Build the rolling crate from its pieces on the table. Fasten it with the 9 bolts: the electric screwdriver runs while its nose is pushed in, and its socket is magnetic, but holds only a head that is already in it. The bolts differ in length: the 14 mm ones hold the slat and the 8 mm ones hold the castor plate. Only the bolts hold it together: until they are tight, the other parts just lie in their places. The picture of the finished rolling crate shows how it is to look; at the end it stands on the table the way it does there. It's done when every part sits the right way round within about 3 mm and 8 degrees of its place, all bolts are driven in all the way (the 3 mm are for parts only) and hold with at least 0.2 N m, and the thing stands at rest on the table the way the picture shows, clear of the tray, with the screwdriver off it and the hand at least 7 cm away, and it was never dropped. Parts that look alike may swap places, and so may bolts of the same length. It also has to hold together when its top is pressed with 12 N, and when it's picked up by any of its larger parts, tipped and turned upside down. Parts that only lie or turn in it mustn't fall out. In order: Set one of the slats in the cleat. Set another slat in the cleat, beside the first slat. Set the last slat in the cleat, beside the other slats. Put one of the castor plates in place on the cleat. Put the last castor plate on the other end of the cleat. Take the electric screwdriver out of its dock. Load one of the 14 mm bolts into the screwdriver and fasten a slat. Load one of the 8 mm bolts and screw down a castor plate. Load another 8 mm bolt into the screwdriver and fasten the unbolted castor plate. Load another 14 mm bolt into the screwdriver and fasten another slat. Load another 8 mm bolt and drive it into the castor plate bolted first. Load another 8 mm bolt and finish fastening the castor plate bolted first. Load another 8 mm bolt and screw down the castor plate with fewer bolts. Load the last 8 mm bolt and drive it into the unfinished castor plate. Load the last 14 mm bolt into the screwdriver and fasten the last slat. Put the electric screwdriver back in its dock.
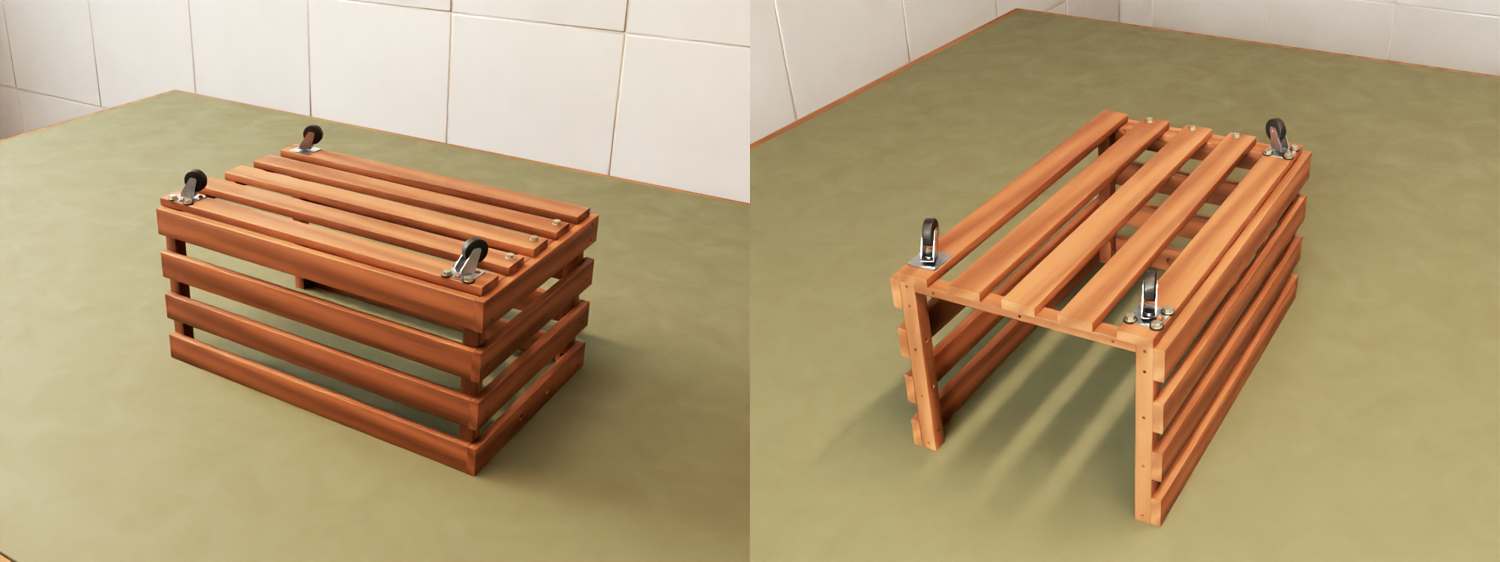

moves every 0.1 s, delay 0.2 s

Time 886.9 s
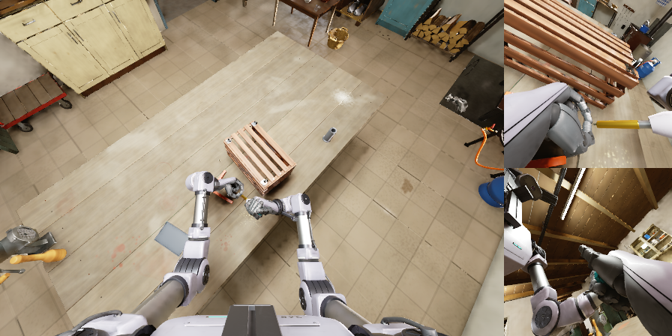C569 R500654257427486433458431559000t568594580i521532566m505529560r490527557l473539570e553650202 L491696290561555443457462418000t515459608i521451610m505456568r489459560l473462555e457648218 E500569

hold
hold
hold
hold
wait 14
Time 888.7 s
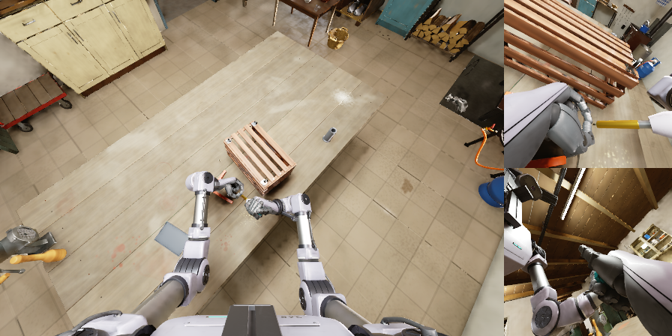C569 R500654257427486433458431559000t568594580i521532566m505529560r490527557l473539570e553650202 L491696290561555443457462418000t515459607i521451609m505456568r489459560l473462555e457648218 E500569

hold
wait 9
L499500501t500499500
R501498499 L498500503t500501500i500499499m500500502r500500501l500500501
R502496499 L497499505501500500500t500505501i501494500m500500505r500501504l500501504
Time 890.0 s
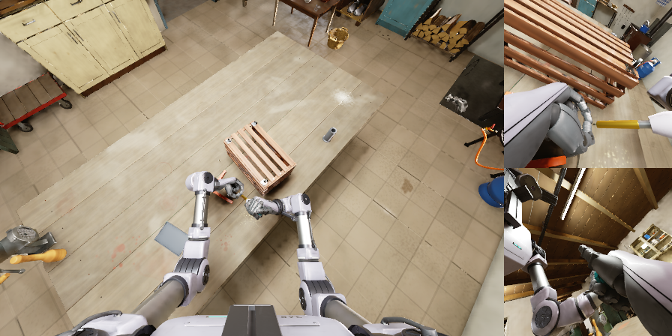C569 R500654257427486433458431559000t568594580i521532566m505529560r490527557l473539570e553650202 L491696290561555443457462418000t515459607i521451609m505456568r489459560l473462555e457648218 E500569

R503490501499500499500 L497493509502500499500t500506501i501491500m500500506r500501505l500501505
R503483505497500497500 L497485513504501499500t500506501
R504474512495500495500 L500474516506501499500r500500502
R504465518493500493500 L503466517508501498500
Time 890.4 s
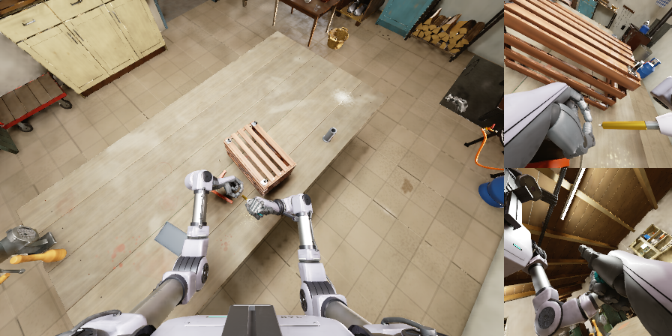C569 R501652257427486433457432560000t568594580i521532566m505529560r490527557l473539570e554650201 L490695292561555444457464417000t515462608i522446609m505457572r489460564l473462558e456648219 E500569

R505458521491500491500 L507459518510502497500
R504456523489500490500 L509456520512503497500
R504455525488500490500 L511457523515503497500
R504457527488500489500 L512462527517503496500
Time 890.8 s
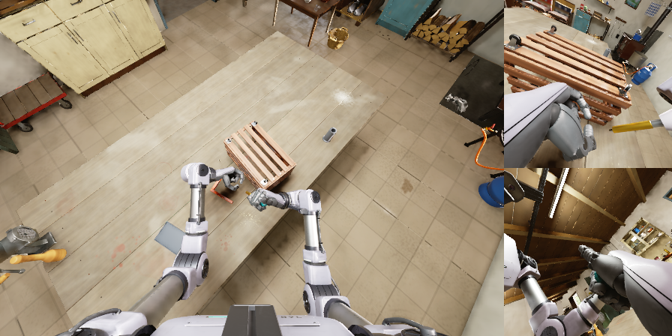C569 R502638264426487434451444567000t568594580i521532566m505529560r490527557l473539570e557650201 L491682299562560450455475414001t515466608i522442609m505457574r489460566l473463560e457647223 E500569

R504463529487500488500 L514468532519504496500
R504472531486500488500 L515472536522504495500
R503485530487500489500 L516476539524504494500
R503499523489500491500 L516482538523504495500
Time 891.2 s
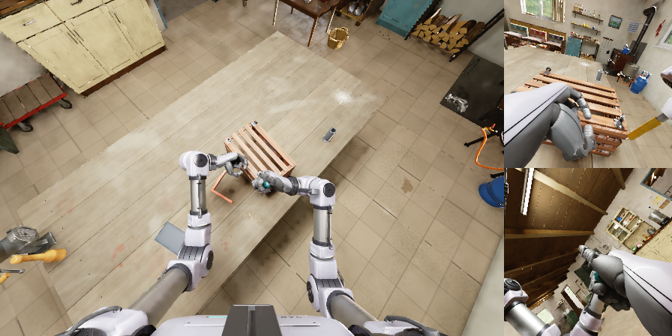C569 R504621275424487436443466575000t568594580i521532566m505529560r490527557l473539570e560650208 L496666311562568462450498414002t515466608i522442609m505456574r489460566l473463560e460645230 E500569

R502511516492500493500 L516485537523504495500
R502517509496500496500 L514489532519503496500
R500515503 L509493522514502497500
R500510500500500499500 L507496514509501498500
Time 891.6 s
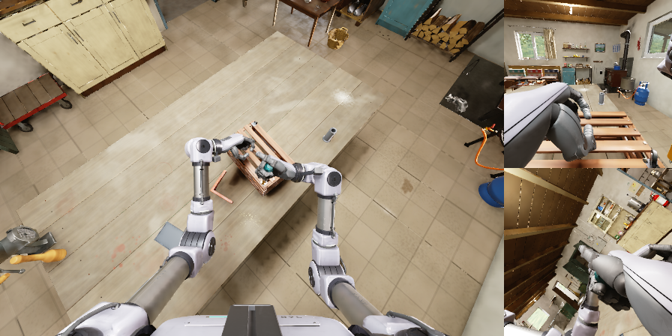C569 R505619286423487438439487579000t568594580i521532566m505529560r490527557l473539570e562649217 L503657329566573482445531423002t515466608i522442609m505456574r489460566l473463560e462641240 E500569

R499506500 L503499506504500499500
hold
R500501500
R500500500
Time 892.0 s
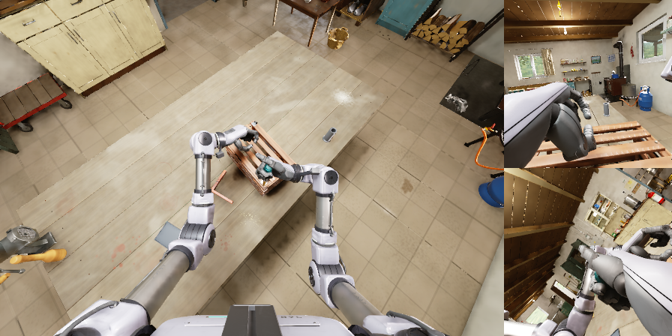C569 R505624287422487438439489579000t568594580i521532566m505529560r490527557l473539570e562649217 L506655336568573491444544429002t515466608i522442609m505456574r489460566l473463560e462639244 E500569

hold
hold
hold
hold
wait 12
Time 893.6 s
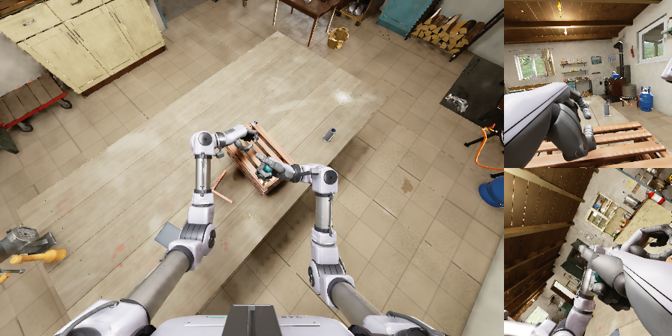C569 R505625287422487438439489579000t568594580i521532566m505529560r490527557l473539570e562649217 L506655336568573492445544429002t515466608i522442609m505456574r489460566l473462560e462639244 E500569

hold
hold
hold
hold
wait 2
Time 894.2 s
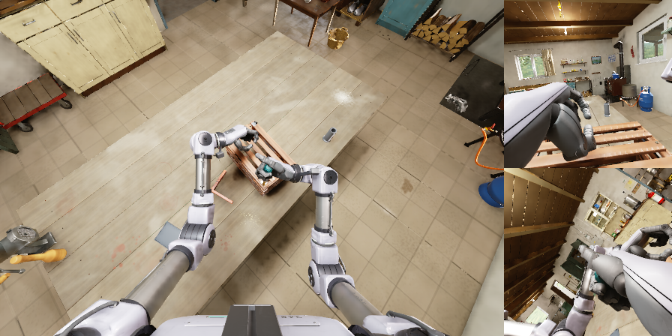C569 R505625287422487438439489579000t568594580i521532566m505529560r490527557l473539570e562649217 L506655336568573492445544429002t515466608i522442609m505456574r489460566l473463560e462639244 E500569

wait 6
R501500502
R501501503
R501502502
R500502500
